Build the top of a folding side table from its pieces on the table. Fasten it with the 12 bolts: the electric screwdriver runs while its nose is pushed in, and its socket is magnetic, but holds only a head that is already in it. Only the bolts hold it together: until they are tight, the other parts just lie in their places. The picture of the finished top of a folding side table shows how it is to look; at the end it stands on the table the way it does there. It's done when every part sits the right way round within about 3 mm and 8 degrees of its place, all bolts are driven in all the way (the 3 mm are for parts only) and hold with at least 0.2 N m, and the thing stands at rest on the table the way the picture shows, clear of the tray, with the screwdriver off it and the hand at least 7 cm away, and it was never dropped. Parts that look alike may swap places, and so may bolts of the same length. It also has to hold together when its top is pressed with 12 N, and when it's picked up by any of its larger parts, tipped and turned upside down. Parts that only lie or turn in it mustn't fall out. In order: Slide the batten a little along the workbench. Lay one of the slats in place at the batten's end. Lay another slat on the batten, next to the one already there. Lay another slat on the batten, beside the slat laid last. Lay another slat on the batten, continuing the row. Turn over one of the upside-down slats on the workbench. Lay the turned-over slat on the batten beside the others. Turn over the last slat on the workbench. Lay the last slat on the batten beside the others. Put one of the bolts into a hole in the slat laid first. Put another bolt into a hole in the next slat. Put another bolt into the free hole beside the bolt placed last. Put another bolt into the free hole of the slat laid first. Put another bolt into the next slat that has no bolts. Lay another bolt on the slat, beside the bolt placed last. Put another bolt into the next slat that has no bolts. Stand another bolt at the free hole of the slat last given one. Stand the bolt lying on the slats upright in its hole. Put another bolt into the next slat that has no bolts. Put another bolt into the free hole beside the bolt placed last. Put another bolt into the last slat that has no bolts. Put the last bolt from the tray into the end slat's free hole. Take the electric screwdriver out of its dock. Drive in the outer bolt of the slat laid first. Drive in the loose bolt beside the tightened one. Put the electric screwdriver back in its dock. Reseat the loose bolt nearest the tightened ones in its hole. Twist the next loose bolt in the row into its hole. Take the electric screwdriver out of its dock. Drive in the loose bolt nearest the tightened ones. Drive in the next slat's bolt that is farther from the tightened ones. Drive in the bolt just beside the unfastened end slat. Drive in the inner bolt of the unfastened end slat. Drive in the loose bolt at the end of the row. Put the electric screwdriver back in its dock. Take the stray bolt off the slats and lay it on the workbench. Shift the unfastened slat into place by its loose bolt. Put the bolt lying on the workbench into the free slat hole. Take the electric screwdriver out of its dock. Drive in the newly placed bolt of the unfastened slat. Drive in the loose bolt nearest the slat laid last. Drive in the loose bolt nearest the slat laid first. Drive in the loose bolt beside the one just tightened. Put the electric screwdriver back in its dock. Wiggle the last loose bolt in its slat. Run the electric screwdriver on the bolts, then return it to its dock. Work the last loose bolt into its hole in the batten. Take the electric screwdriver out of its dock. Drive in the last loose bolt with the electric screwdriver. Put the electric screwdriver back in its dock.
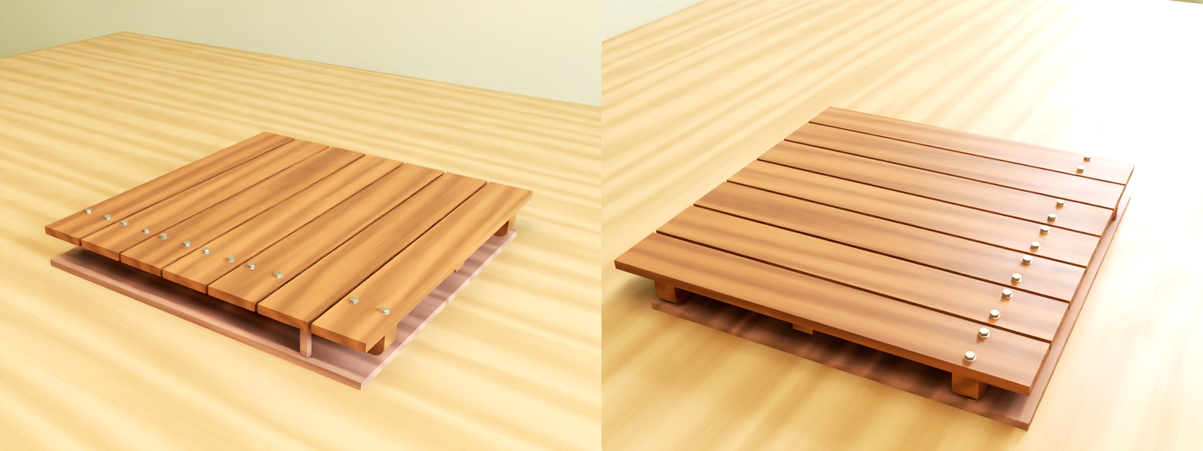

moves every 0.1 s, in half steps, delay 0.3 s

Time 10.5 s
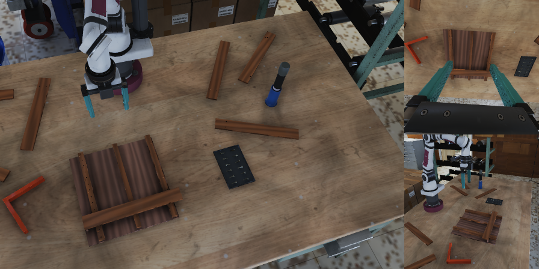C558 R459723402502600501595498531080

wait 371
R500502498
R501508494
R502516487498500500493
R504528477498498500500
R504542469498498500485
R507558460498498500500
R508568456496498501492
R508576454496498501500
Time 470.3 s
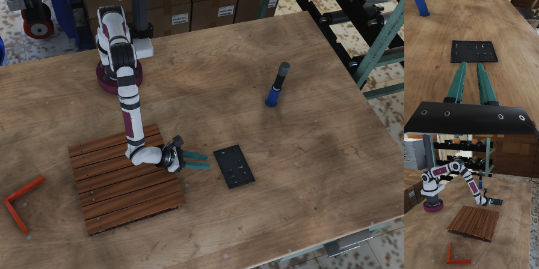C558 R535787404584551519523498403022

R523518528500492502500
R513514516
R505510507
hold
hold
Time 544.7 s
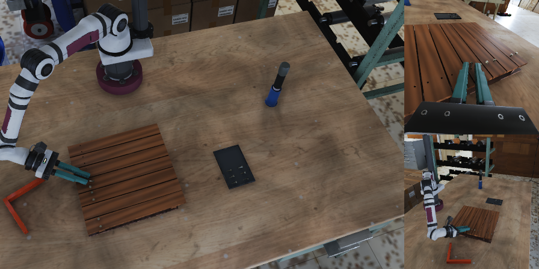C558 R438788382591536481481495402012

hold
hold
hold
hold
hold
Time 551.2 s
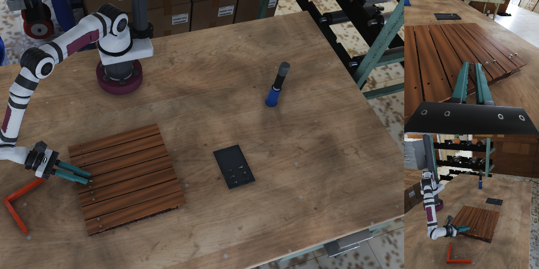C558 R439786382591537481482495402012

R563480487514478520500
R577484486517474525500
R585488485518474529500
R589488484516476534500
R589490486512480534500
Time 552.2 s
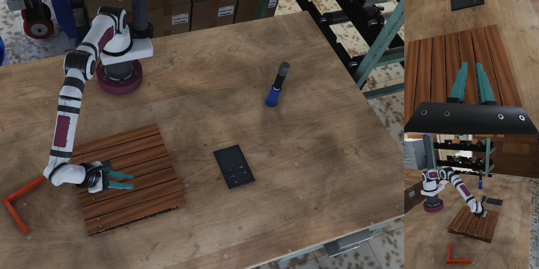C558 R477779376561575524515519403020

R592502504496492531500
R593506510495494529500
R594510513493496528500
R592516516490498526500
R591518520488498524500
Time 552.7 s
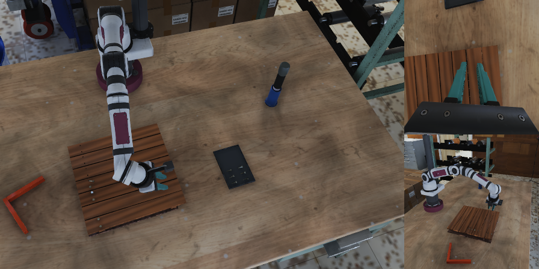C558 R502779378532591527517522404021

R590520524488498523500
R589522529485498521500
R587524531485500519500
R583524534484500515500
R580524538482500513500
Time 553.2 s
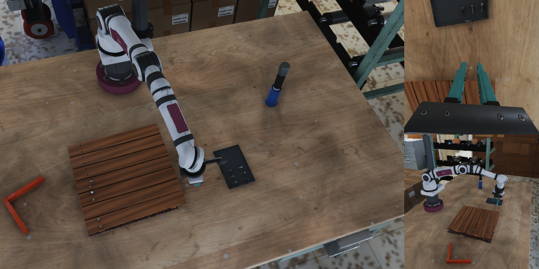C558 R526784385509598517515516402021

R572526538484500511500
R563528533485500509500
R549524526487498506500
R536520520491498504500
R521516513496500501500
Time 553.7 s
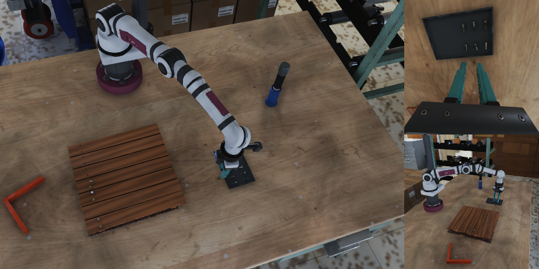C558 R546791395496600503513503401021

R509512506
R504506501
hold
hold
R500502500498500500500
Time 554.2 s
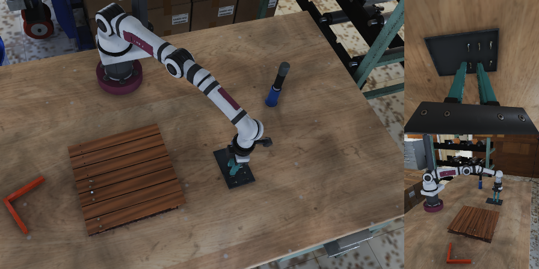C558 R552795398494600498514499401021

hold
R500500500500500500500
hold
hold
hold
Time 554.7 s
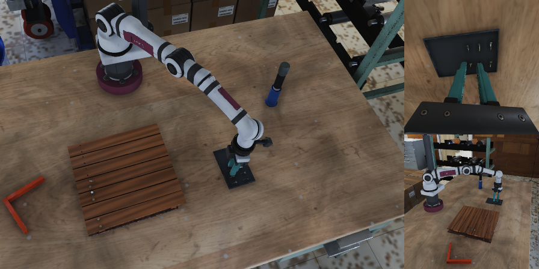C558 R552795398494600498514499401021

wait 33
R500500500500500500495
R500500500500496500500
R500502502500490500491
R501506504500488500500
R503510506500486500500
R503512504500490500500
R500512502
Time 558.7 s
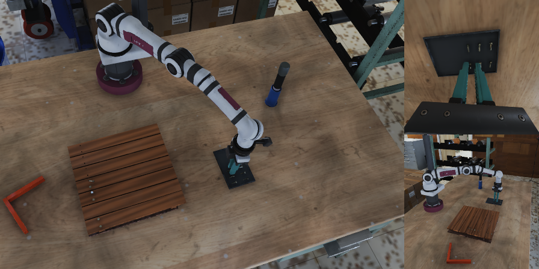C558 R552795398494600497519499402012

R500508500
R500506500
hold
hold
R500502500500500500488
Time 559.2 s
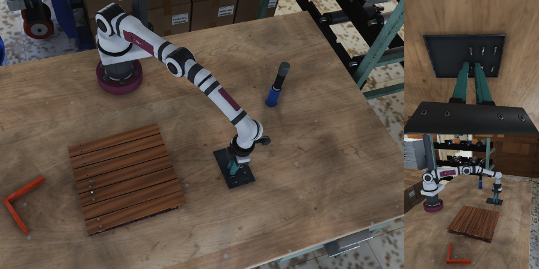C558 R552798399494600497524499403012

hold
hold
hold
hold
hold
hold
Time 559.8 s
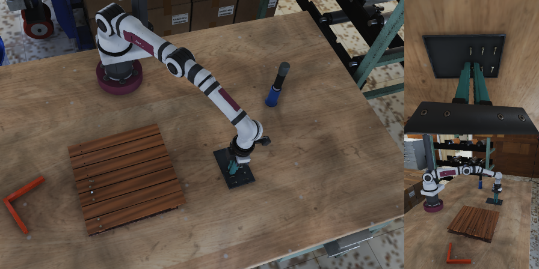C558 R552798399494600497524498403006

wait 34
R500500500
R500496500
R498490498502500500500
R491482494504500499500
R479478487506500499500
R464474482509502496500
R449474477513502496500
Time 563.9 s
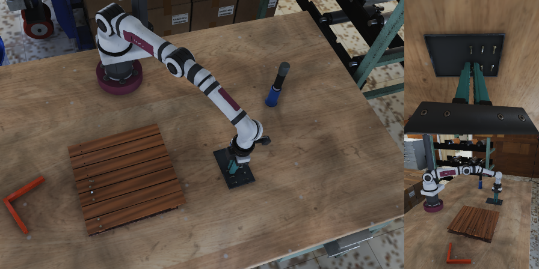C558 R551796398494600498524500403006

R432474470517502493500
R419476468519502491500
R411478469520502488500
R409478470522504486500
R406478474521504482500
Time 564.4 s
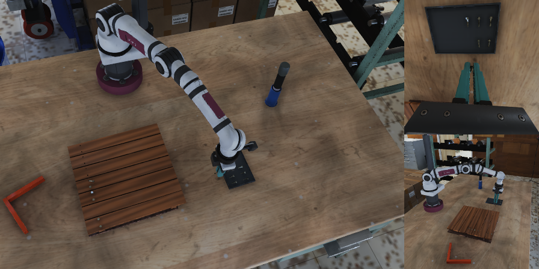C558 R536789391501599511523511403006

R405480479518504478500
R405482483518504476500
R406484487516504475500
R405484491515506471500
R406486495512508467500
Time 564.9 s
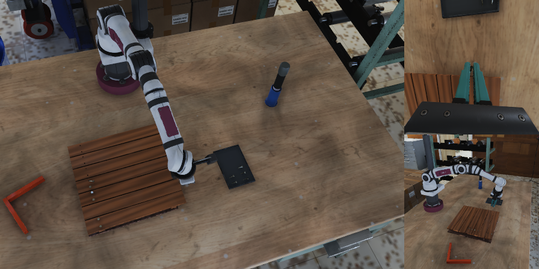C558 R511784384520594528522524405006

R406488499510510466500
R407490503508510464500
R407492505505512460500
R408494509502516457500
R406496511498520456500
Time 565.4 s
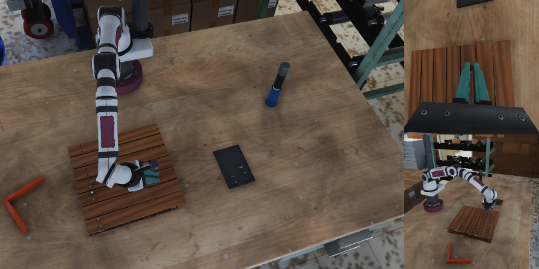C558 R486780382551579534523526406006

R408498510494522456500
R409500512490526457500
R409502512487528460500
R411502512483530462500
R417504513482532467500
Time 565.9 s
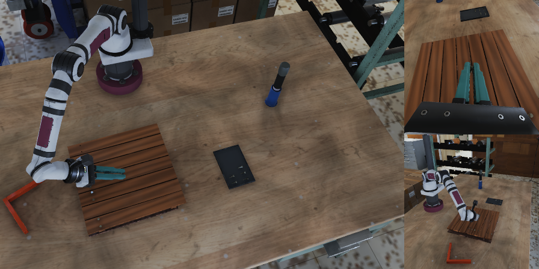C558 R461779384584551517512514402006

R431510510483530473500
R447516508486524480500
R463520507490516488500
R476520504495510493500
R490516502498504498500
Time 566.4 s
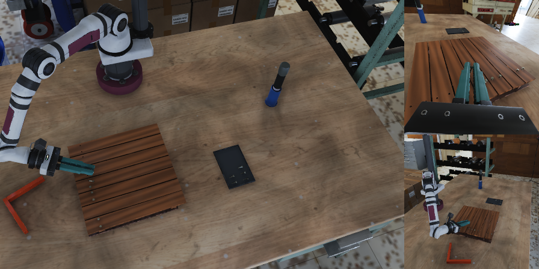C558 R440781386596525486486499401006

R498512500
R500506500
hold
hold
hold
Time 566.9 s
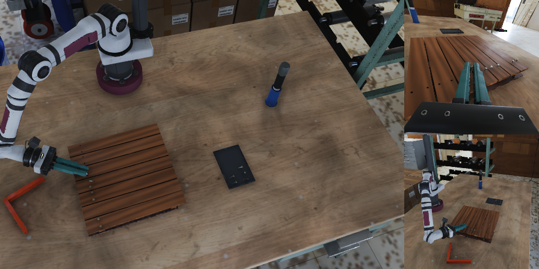C558 R437784387596522481481496402006

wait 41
R500502500
R500504500
R498508500
R498508500
R500506500
R502504500
R502504500
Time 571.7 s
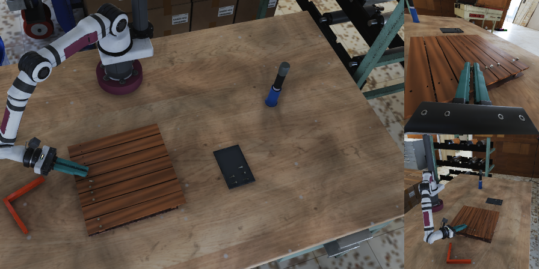C558 R437786387596521481482496402006

hold
R500502500
R500504500
R500504500
hold
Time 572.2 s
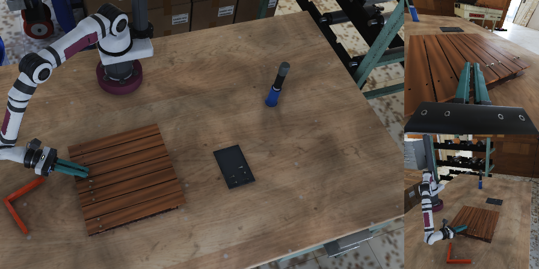C558 R437787387596522481482496402006

hold
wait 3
R500502500500500500515
R500502500500500500506
R500502500
hold
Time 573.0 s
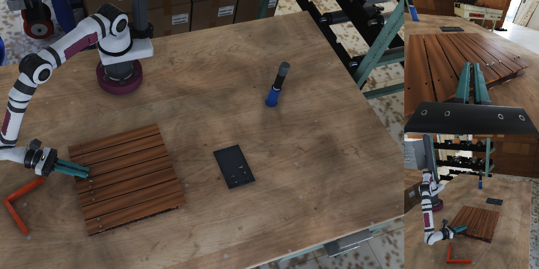C558 R437787387596522481481496402006

hold
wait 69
R500498500
R500494500
R502490498498498500500
R506484497496496503500
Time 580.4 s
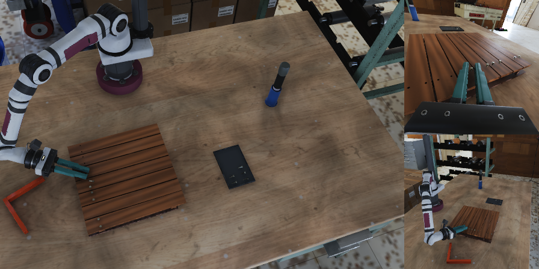C558 R437787387596522481481496402012

R513482496491492508500
R523480492484486511500
R533480490479478516504
R544486486471472519500
R550490485465466521500
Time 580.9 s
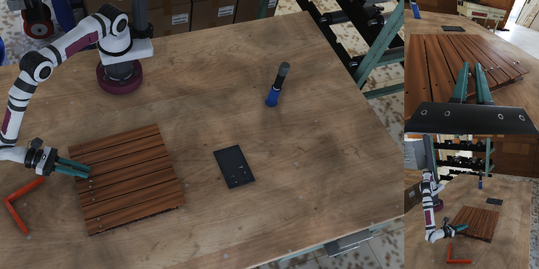C558 R440783385596525485488489401012

R552494484463464523500
R554494482461462521500
R556492482461460519500
R558492483461460519500
R556492486460460517500
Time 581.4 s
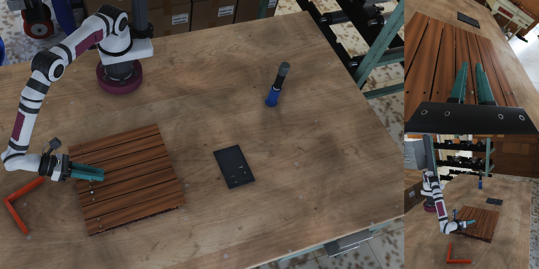C558 R453781381591542504523459412016

R556494486460460515504
R558494485460458513500
R559496487461456511500
R561496489461456511500
R561496491461456511500
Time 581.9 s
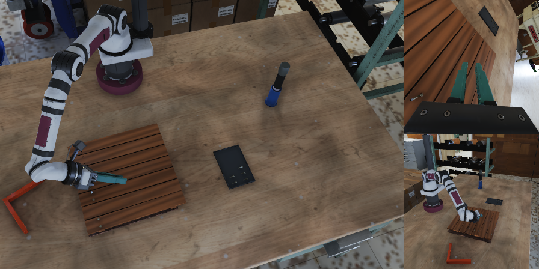C558 R469779377578560518560438449017

R564498493463456509500
R566500492465454508500
R568502494465454506500
R569504498467454506500
R569504502466452504500
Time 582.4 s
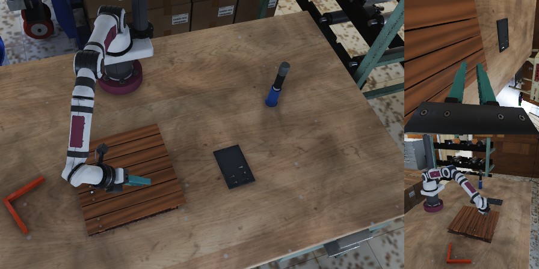C558 R487778375562574525576435502020

R570506504466450504504
R572508505468452504500
R574508507470452503500
R575510509470450503500
R575514513470448501500
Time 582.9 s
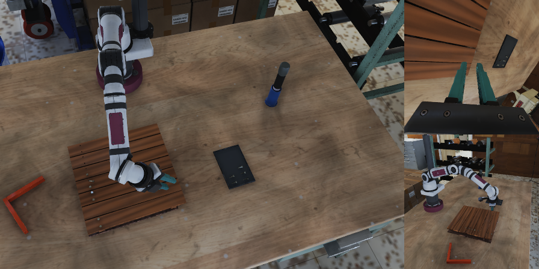C558 R506780376547585525565448555024

R574516517472448501500
R575516521474448501500
R577516523474448501503
R580518526474448501500
R579520530476448500500
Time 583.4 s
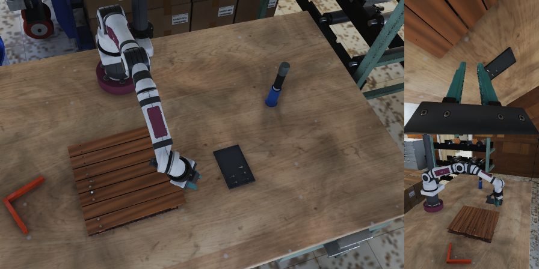C558 R527783381533592521529468590024

R577520531476448500496
R570522530478454500500
R560524528484462499500
R544522520487470498500
R529520515489478498500
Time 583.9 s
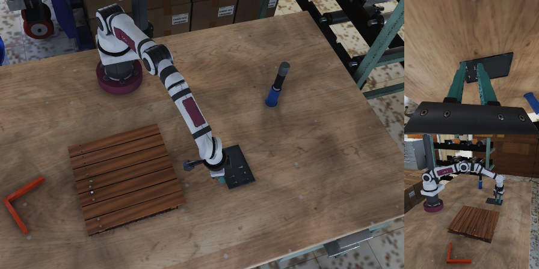C558 R548789390524596514483490598022

R518516509494488499500
R507510503
R502504502
R500502500
hold
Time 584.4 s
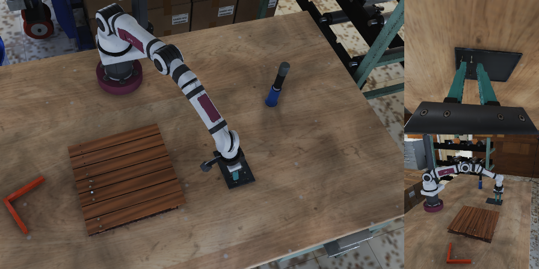C558 R555794394522597510465498594022

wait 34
R500500500500500500494
R502502502500496500500
R504504501500492500491
R507508503500490500500
R507512503500490500500
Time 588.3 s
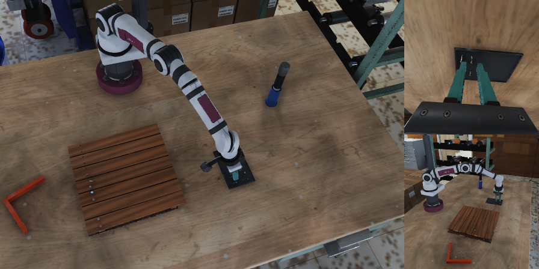C558 R555794394522597511465498593016

R504512501500492500500
R502512500
R500510500
R500508500
hold
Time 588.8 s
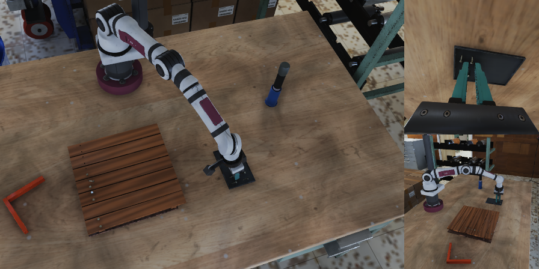C558 R556797394521597512458498591013

R500502500500500500487
hold
hold
hold
hold
hold
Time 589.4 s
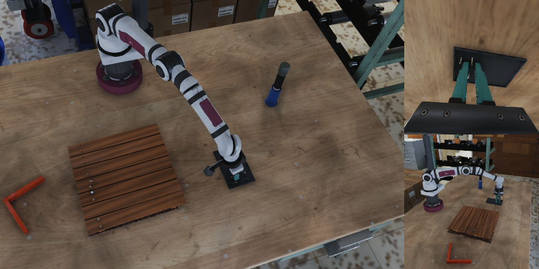C558 R556798394521597512458498591007

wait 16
R500500500
R500498500
R500492502500498500500
R499488508500490500500
R499486516500480500500
R497484527500470500500
R496484535500460500500
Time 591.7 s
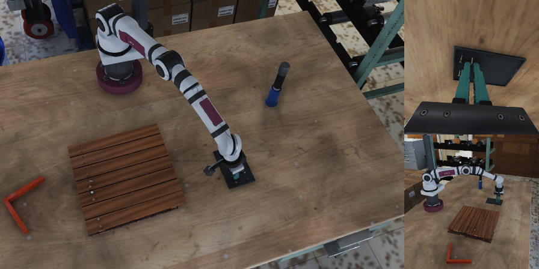C558 R556796395521597513455498589006

R494490544500450500500
R493494550502442502500
R493498550502440502500
R492504548502442502500
R492508544500448500500
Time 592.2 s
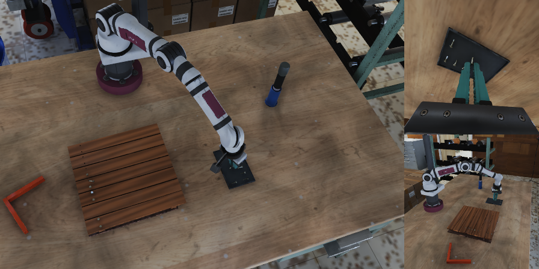C558 R555793405514597519423499564006

R492512536500458500500
R495514527502470500500
R495514519502478500500
R497512509
R498510502500496500500
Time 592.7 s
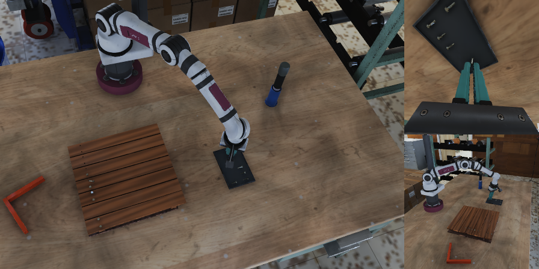C558 R552796416505597524403498525006

R500506500
hold
R500500500
hold
hold
